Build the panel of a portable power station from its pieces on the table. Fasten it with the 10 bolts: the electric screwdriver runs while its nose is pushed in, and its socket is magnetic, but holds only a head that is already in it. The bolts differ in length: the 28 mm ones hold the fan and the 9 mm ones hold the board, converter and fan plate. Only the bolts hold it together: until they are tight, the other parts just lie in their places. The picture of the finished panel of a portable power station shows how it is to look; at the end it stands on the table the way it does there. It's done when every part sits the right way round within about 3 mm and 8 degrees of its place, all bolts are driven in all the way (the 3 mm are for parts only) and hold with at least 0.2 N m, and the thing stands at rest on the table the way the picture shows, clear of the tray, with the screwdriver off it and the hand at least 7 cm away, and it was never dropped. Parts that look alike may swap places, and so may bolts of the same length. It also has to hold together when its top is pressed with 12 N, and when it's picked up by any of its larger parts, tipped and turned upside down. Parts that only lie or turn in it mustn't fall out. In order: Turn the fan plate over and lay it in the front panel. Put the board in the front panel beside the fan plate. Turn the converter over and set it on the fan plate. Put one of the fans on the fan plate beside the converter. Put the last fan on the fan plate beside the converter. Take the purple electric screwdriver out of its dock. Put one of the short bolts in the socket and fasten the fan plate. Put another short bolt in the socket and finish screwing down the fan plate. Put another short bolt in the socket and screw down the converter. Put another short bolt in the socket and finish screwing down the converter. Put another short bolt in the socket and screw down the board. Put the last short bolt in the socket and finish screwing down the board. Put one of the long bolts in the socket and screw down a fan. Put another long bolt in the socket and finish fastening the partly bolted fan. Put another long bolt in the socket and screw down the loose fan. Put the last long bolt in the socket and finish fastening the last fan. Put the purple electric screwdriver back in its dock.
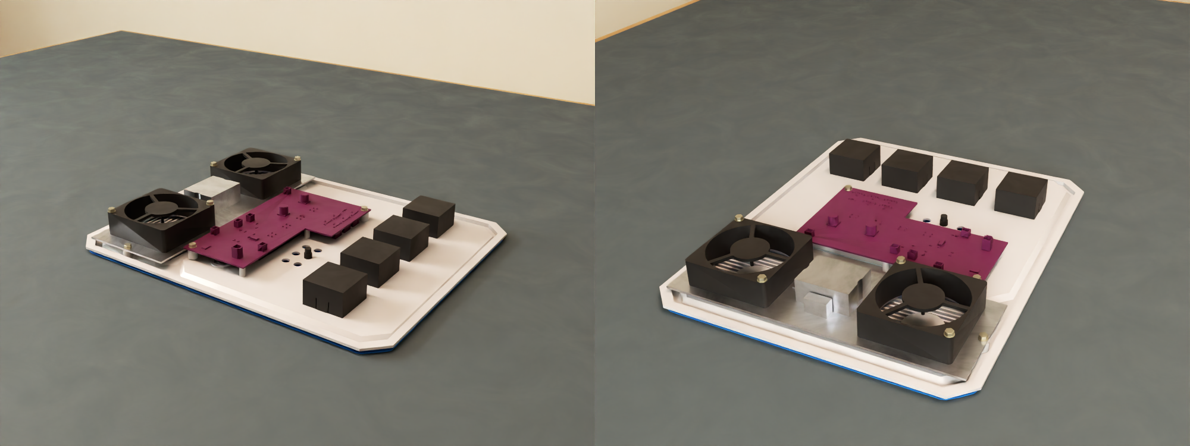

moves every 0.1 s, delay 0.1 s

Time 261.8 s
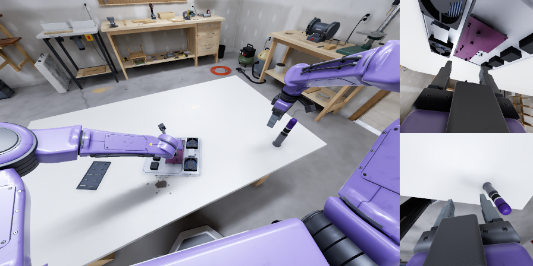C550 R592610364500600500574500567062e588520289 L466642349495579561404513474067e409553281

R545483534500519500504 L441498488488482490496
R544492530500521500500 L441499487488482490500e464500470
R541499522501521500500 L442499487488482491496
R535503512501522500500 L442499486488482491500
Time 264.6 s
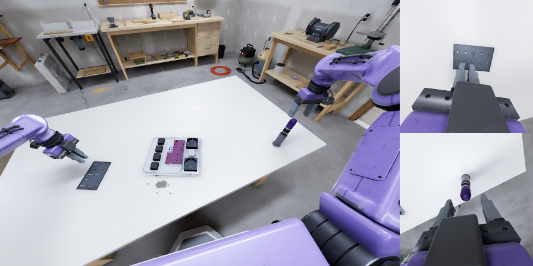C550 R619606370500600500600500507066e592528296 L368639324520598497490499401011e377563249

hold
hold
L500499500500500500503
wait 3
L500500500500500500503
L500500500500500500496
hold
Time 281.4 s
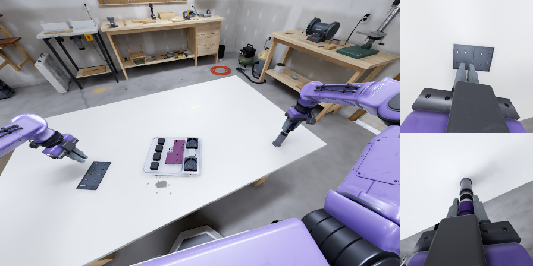C550 R619631369500600499600500507032e607541295 L369638324520598497490499400009e377562249

Re525524487
Re523526488
Re520527489
Re517528491
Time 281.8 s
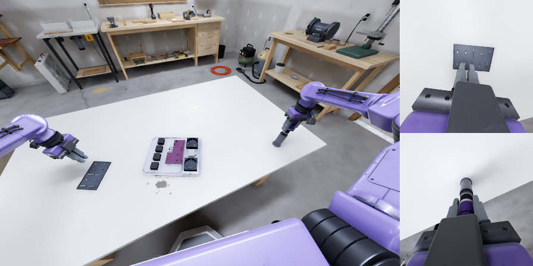C550 R619631369500600499600500507032e616549291 L369638324520598497490499400009e377562249

Re515527492
Re512526493
Re510524494
Re508523495
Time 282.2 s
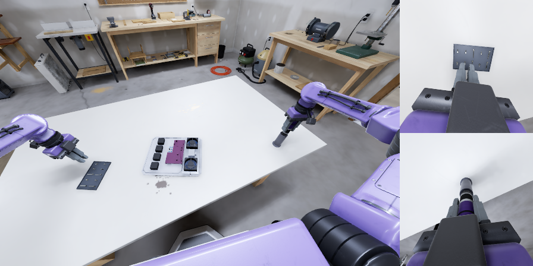C550 R619631369500600499600500507032e622559288 L369638324520598497490499400009e377562249

R500497500 L500504500500500502500
R500490500 L500514500501500504500
R500481500 L501524499501500506500
R499471500 L500530499501500506500
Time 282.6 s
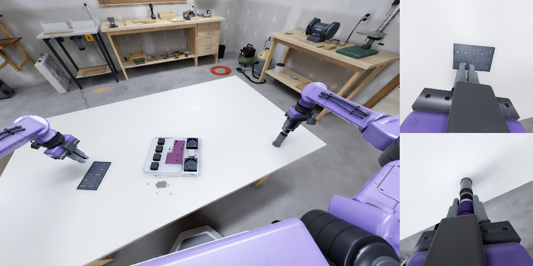C550 R619631369500600499600500507032e623565287 L368640324518598497490499401009e377563249

R498461500e500495497 L500532499501500507500
R499452500 L500532500501500507500
R499446500 L500529500501500507500
R498443500 L500525500501500506500
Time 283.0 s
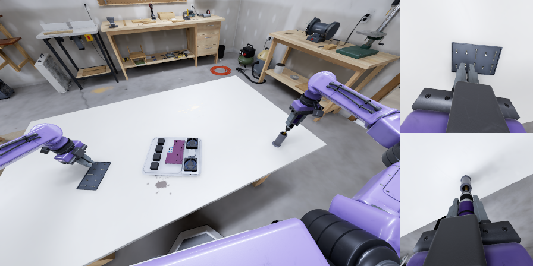C550 R619618369500600500600500507032e624563286 L369651324510599498490499400009e378565251

R489449495500498500500 L499517500
R476460487500495500500 L500510499501500502500
R460475479500491500500
R449488473500489500500 L500500499
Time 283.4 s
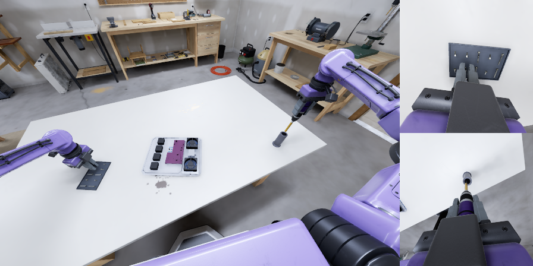C550 R616601367500600500600500509032e623558285 L369658324505600498490499400009e378566252

R443497470499488500500
R440500469499487501500e506508492
R440501468499487501500
R440501468499487501500
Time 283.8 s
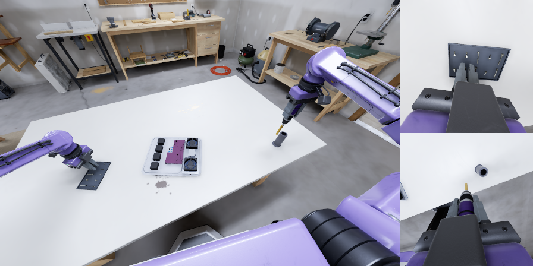C550 R598598358501600500597499522032e626559281 L369658324504600499490499400009e378566252

R440501467499487501500
R439502467499487501500
R439502467499487501500
R439502467499487501500e491487510
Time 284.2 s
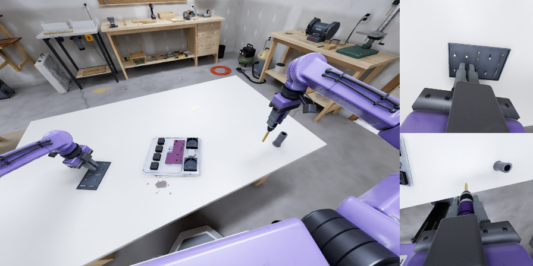C550 R577598347501600500593499537032e626558281 L369658324504600499490499400009e378566252

R439501467500487501500
R440501467500487501500
R440501468500487500500
R440501468499487500500
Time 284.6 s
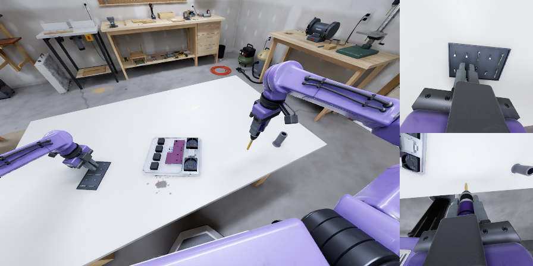C550 R557599335500600500586499551032e622553284 L369658324504600499490499400009e378566252

R440502468499487501500
R440502468499487501500
R441503468499488501500
R441503467499488501500e459476521
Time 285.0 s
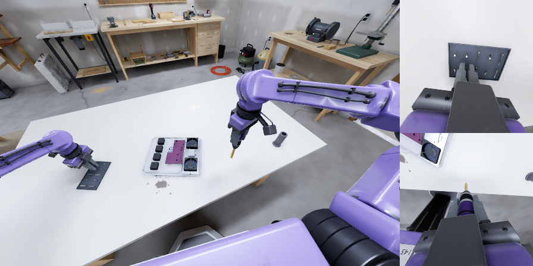C550 R536600325501600500577499564032e612542291 L369658324504600499490499400009e378566252

R441503466499487501500
R440502467500487501500
R440501468500487501500e448482518
R440501468500487501500
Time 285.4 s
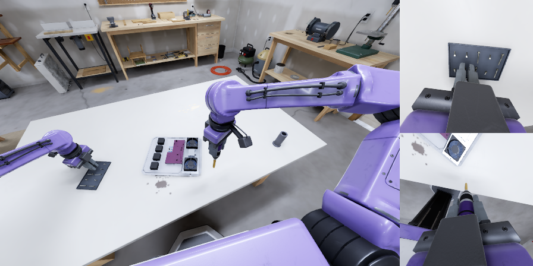C550 R516600313501600500566499575032e596533298 L369658324504600499490499400009e378566252

R441502467499487501500
R442502468499487501500e443491511
R447502470499489501500
R454501475499491501500
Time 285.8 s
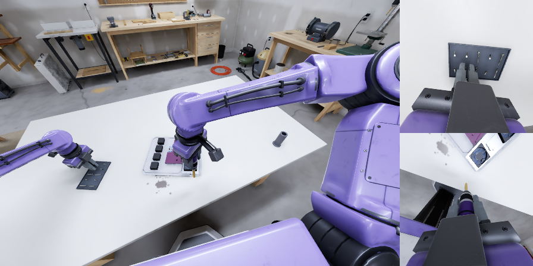C550 R496601303501600500554499584032e576528302 L369658324504600499490499400009e378566252

R467500482499493501500e466500503
R479500489
R489499493500497501500
R493500496
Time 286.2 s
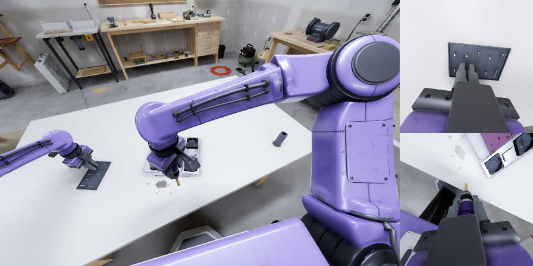C550 R483601296501600500546500589032e563527304 L369658324504600499490499400009e378566252

R495500497
hold
hold
R500499499
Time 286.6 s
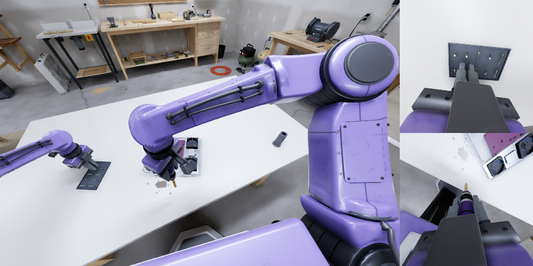C550 R480602295500600500545500590032e560527304 L369658324504600499490499400009e378566252

hold
hold
hold
hold
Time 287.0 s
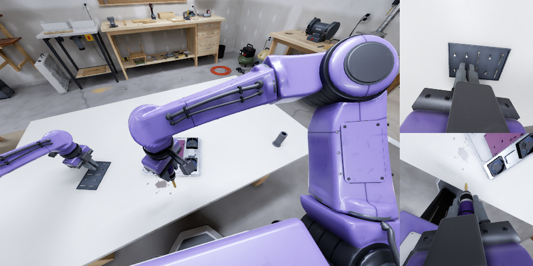C550 R480602294500600500545500589032e560527303 L369658324504600499490499400009e378566252

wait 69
L500499500500498500500
L500498500500496500500
L500497500500496500500
hold
